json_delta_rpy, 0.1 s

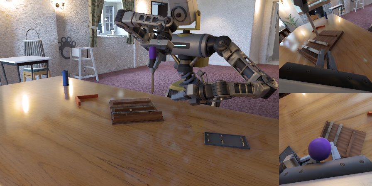R 427 35 993, 50 -9 -86, -19 -98 0, 29. L 407 145 856, -1 -94 -33, -85 18 -50, 10. Base. Camera 1312 636 1151, -77 -59 -26, -61 79 0

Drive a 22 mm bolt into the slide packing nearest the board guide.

{"right": {"position": {"x": 10.3, "y": -17.2, "z": -9.3}, "grip": 0.00}, "left": {"position": {"x": 2.8, "y": 7.3, "z": -1.6}, "rotation": {"roll": 2.4, "pitch": -6.8, "yaw": -3.3}}}
